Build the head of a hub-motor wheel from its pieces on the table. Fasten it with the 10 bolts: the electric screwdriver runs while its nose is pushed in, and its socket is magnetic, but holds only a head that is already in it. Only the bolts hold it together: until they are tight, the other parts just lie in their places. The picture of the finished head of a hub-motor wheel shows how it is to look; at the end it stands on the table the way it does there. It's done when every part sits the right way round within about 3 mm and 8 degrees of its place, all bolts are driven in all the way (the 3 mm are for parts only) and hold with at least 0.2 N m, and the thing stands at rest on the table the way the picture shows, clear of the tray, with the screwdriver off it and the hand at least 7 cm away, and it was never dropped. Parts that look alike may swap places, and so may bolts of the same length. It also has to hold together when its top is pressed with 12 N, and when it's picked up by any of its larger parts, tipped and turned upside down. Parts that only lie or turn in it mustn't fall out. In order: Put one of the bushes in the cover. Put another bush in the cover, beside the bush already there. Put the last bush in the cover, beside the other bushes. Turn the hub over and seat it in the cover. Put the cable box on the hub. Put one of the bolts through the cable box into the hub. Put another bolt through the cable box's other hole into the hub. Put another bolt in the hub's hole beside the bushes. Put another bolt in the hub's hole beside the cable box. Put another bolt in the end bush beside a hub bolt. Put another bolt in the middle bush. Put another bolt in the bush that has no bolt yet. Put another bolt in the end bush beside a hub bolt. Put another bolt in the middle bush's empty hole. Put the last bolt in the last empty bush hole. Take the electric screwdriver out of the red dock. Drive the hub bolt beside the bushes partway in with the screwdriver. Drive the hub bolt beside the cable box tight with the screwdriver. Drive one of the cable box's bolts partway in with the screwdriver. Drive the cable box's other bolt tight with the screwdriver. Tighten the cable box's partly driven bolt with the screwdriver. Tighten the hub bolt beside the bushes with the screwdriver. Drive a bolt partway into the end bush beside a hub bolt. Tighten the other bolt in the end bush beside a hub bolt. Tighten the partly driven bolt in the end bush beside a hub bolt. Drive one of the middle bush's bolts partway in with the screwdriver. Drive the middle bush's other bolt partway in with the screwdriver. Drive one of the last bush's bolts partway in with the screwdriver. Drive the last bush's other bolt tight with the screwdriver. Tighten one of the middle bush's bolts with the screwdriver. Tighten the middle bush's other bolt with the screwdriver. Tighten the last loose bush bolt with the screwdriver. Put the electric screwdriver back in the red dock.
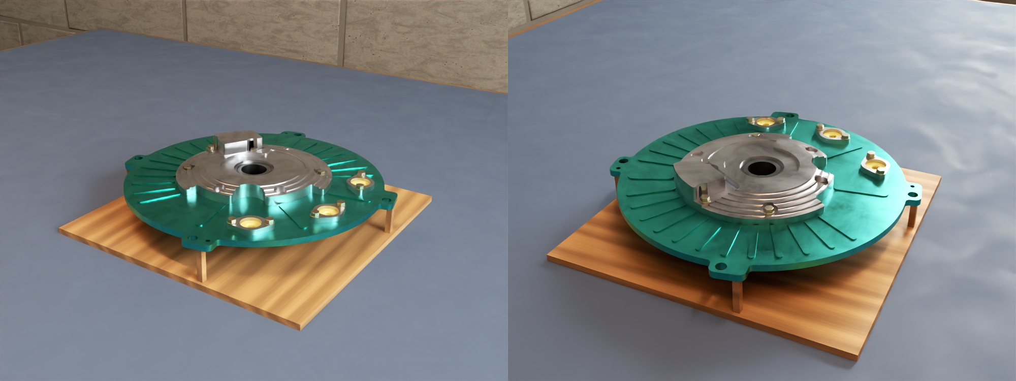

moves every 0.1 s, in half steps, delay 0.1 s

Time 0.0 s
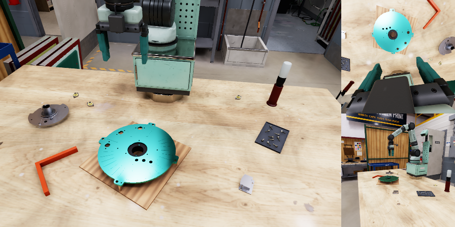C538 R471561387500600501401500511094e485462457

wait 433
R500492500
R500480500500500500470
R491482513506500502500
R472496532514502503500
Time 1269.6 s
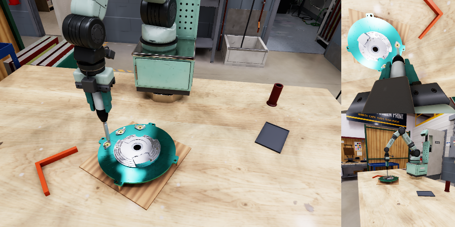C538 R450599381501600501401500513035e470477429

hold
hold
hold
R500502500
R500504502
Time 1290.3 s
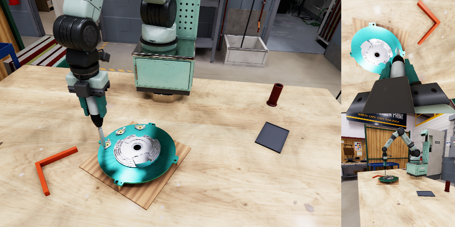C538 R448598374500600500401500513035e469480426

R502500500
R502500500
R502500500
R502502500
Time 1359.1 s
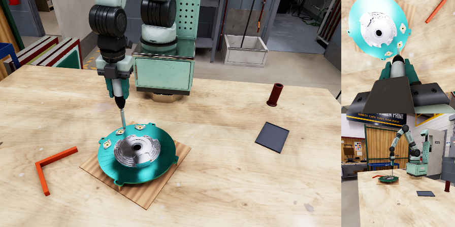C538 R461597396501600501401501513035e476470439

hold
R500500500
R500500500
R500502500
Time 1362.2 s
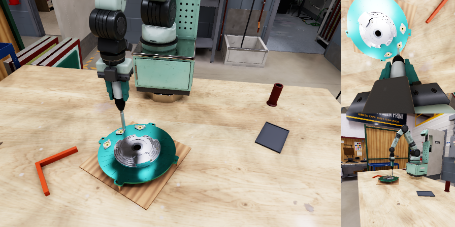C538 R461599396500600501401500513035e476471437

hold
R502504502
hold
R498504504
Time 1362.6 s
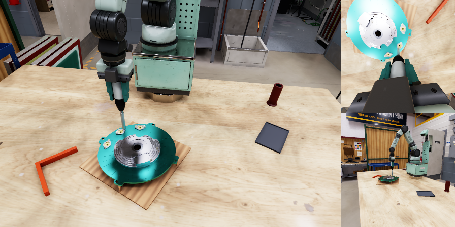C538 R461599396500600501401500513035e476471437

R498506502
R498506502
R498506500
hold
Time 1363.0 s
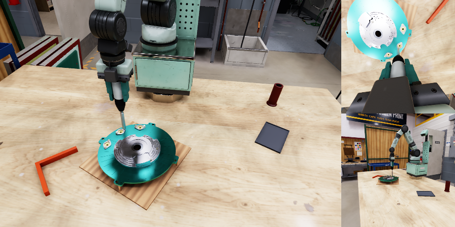C538 R461599396501600501401501513035e475472437

R500506498
R502506500
hold
R502504502
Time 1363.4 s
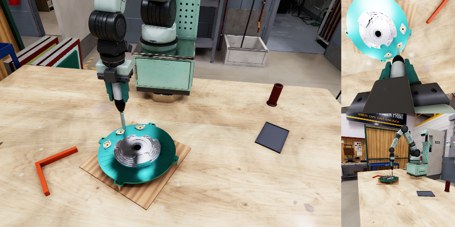C538 R461600396501600501401501513035e475472436

hold
R500506502
hold
hold
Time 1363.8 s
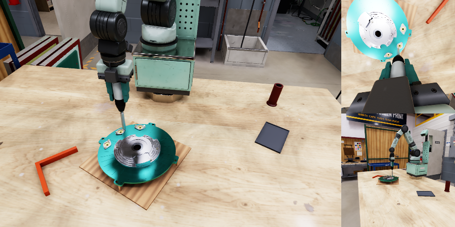C538 R461600396501600501401500513035e475472436

hold
hold
hold
hold
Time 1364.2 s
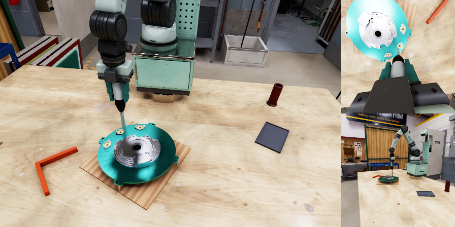C538 R461600396501600501401500513035e475472436

hold
hold
hold
hold
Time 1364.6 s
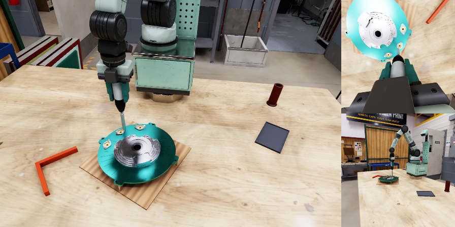C538 R461600396501600501401500513035e475472436

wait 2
R500498502
R498490502
R496478496
R491464488
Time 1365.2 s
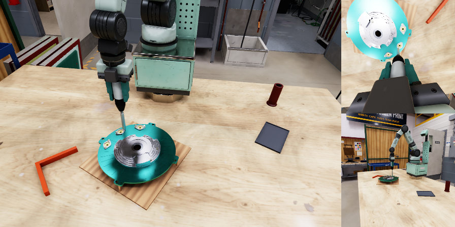C538 R461599396501600501401501513035e475471437

R485472479
R478488471
R478498471
R482500475498500500500
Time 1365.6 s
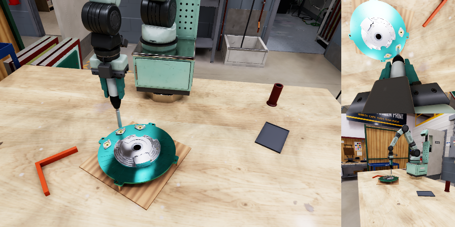C538 R458594392501600501401501513035e475471438

R489500483
R493500490
R496500494
hold
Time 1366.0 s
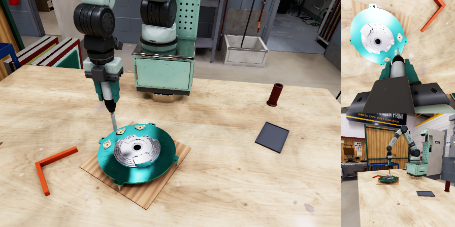C538 R455595388501600501401501513035e473472436

hold
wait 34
R500496504
R502494508
R503498512500500502500
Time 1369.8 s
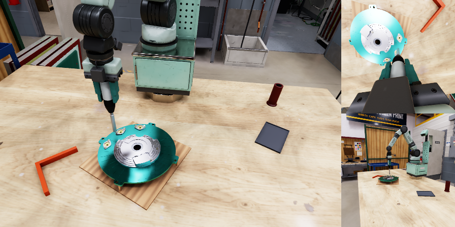C538 R455595388501600501401501513035e473472436

R503506514
R501510512
R498510504
hold
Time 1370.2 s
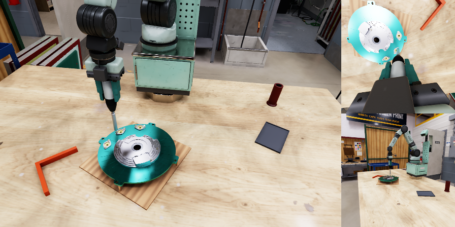C538 R455596391500600501401500513035e474472436

R500500500
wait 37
R500500500
hold
R500502500
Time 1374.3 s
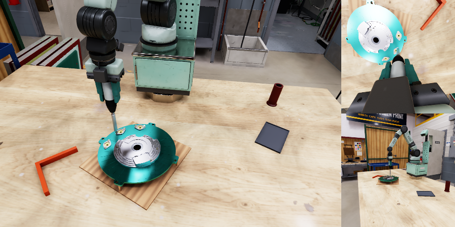C538 R455597391500600501401500513035e473472436

hold
R502502500
hold
R500502500
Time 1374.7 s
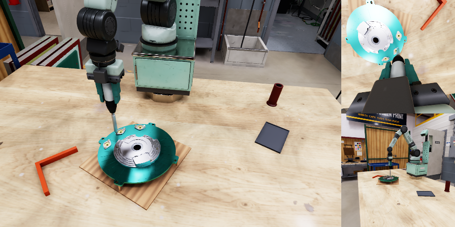C538 R455598391500600501401500513035e473473435

hold
R500502500
hold
R500502502
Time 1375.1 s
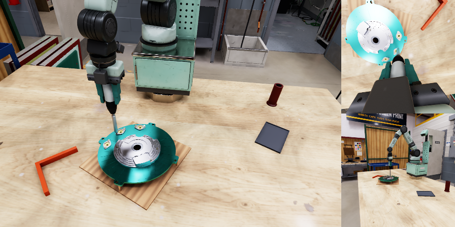C538 R455598391500600501401500513035e473473435

hold
hold
R500500500
hold
hold
hold
R500502500
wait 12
R502504502
hold
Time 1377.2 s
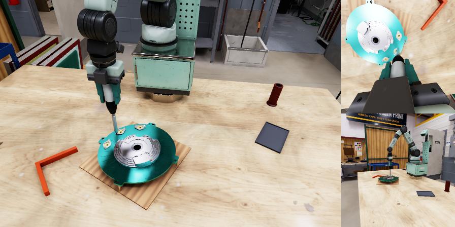C538 R455598391500600501401500513035e473473435

hold
R502504500
R502506502
hold
R500504504
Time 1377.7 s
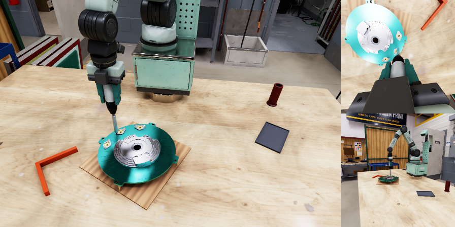C538 R456599391499600500401499513035e473473435

R498504502
R498502500
R498504500
hold
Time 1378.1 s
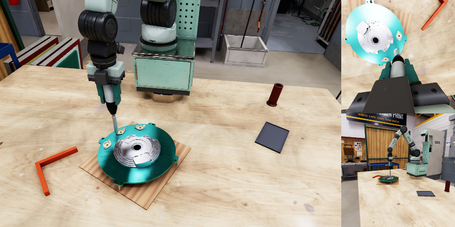C538 R456599391500600500401500513035e473473435

R500504498
hold
R502504500
hold
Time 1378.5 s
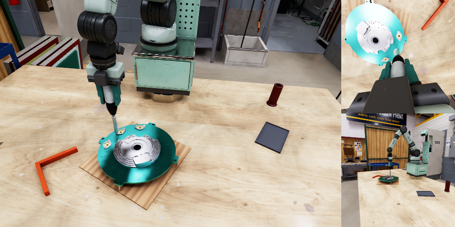C538 R455599391500600501401500513035e473474434

R502504502
hold
R500504502
hold
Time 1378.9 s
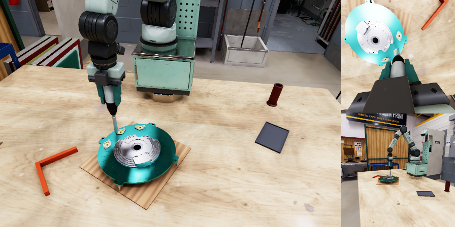C538 R456599391500600500401500513035e473474434

hold
R500504500
hold
hold
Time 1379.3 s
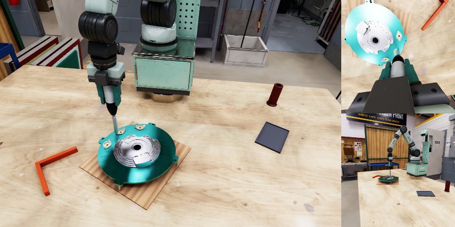C538 R456600391500600500401500513035e473474434

hold
hold
hold
hold
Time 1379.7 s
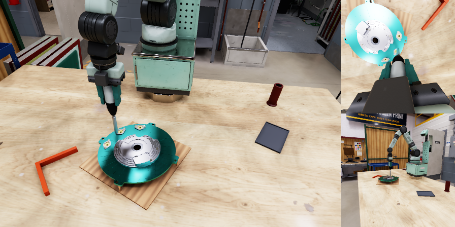C538 R456600391500600501401500513035e473474434

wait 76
R500500502
R500496500
R502486502
R506472504
R517466509
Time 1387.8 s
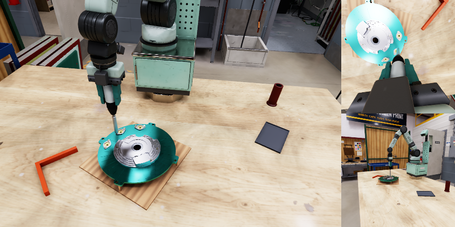C538 R456599391500600500401500513035e473473435

R533480518
R546490525
R548494525
R541496522500500498500
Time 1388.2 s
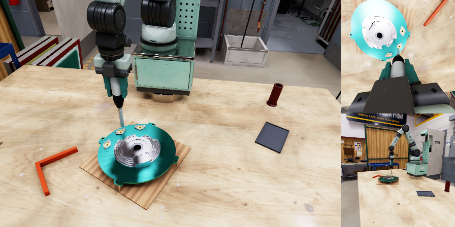C538 R462594394500600501401500513035e478469440

R535498520
R527502516
R519508513
R510512507
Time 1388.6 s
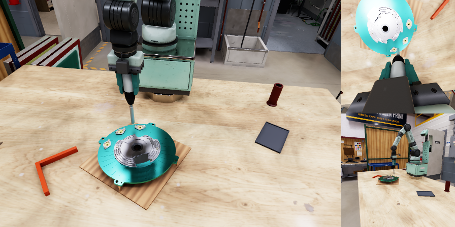C538 R470594399500600500401500513035e481468443

R504510504
R500506500
hold
hold
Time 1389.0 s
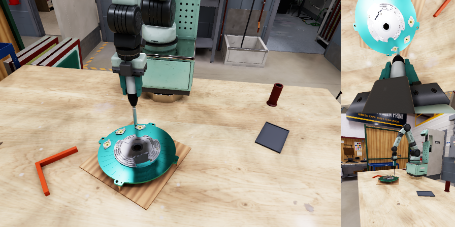C538 R471597400501600501401500513035e481468441

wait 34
R500500500
R500502502
R500504502
R500506500
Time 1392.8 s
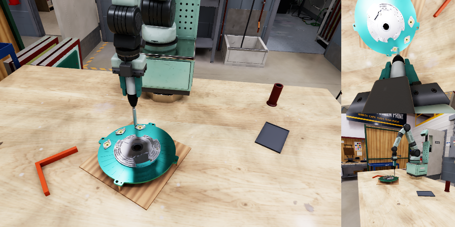C538 R471597400500600501401500513035e481469441

R500506500
R502506500
R500506502
R498506502
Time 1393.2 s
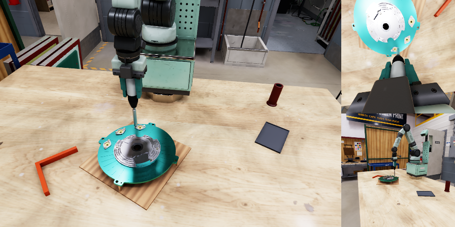C538 R471599400501600500401500513035e481469440

R498506502
hold
R498504500
hold
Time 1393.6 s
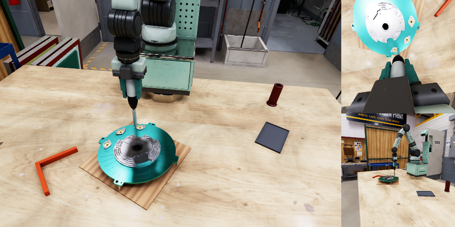C538 R471599400501600500401501513035e480469439

R500504498
R500506498
R502506498
R502504500
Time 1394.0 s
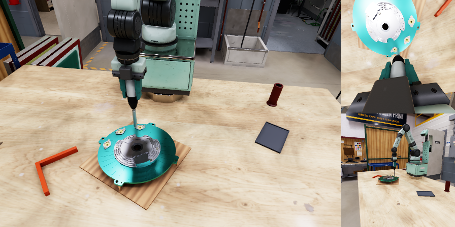C538 R471600400501600501401501513035e480470439

hold
R500504502
hold
R500506500
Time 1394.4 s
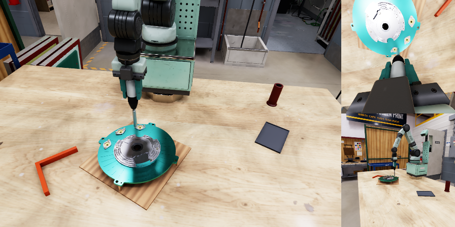C538 R471600400500600501401500513035e480470439

hold
hold
hold
hold
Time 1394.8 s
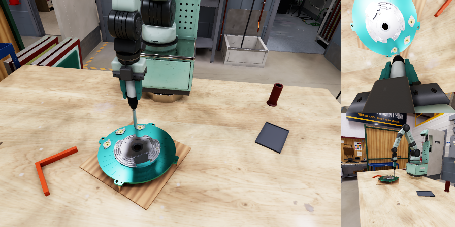C538 R471600400500600501401500513035e480470439

hold
hold
hold
hold
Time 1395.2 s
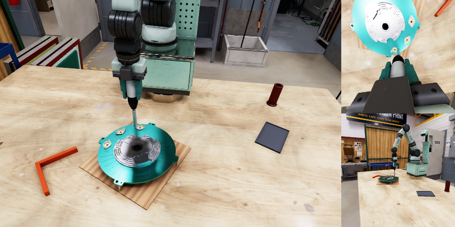C538 R471600400500600501401500513035e480470438

hold
hold
hold
hold
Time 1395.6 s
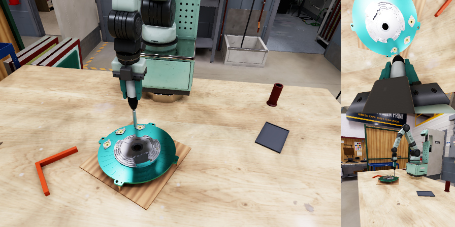C538 R471600400500600501401500513035e480470438

hold
hold
hold
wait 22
R500498500
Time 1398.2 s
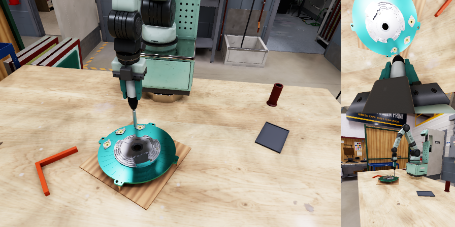C538 R471600400500600501401500513035e480470438

R500490500
R504480502
R510466501
R522472501
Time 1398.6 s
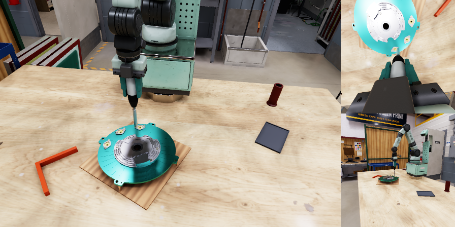C538 R472597400500600501401500513035e481469440

R534486502
R534500502
R524506501
R512508499
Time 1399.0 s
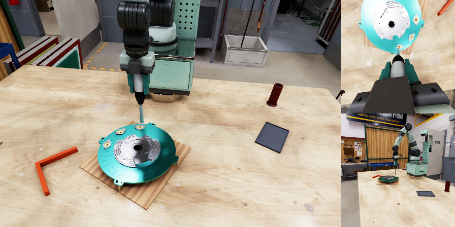C538 R478595400500600501401500513035e484467444

R506508500
hold
hold
R498498500
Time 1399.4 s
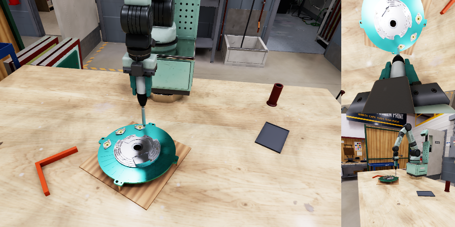C538 R479597400500600501401500513035e485468442

hold
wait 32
R500500500
R500502502
R502504502
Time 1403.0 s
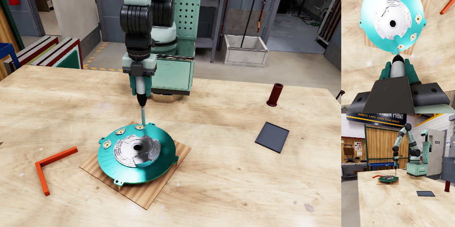C538 R479597400500600501401500513035e485468442

R502506500
R500506500
R500506500
R500506502502500500500
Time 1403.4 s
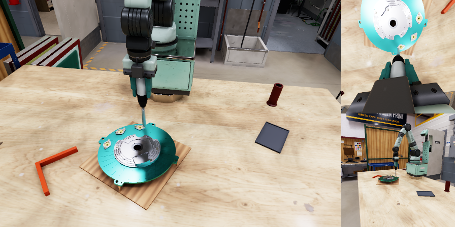C538 R479598400500600500401500513035e485468441

R500506504
R498504504
hold
R498506500
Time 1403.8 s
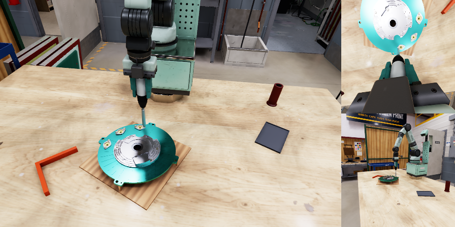C538 R479598400501600500401500513035e484469440

R498506500
R498504500
R500504498
R502506498
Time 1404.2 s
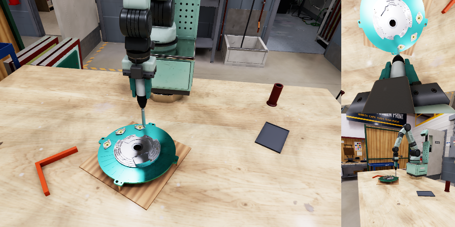C538 R479599400501600501401501513035e484469440

hold
R502504504
R500502504
R500504504
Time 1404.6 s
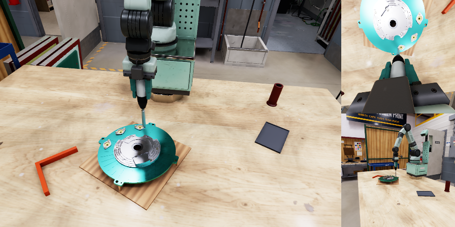C538 R479599400500600501401500513035e484469439

R498506502
hold
hold
hold
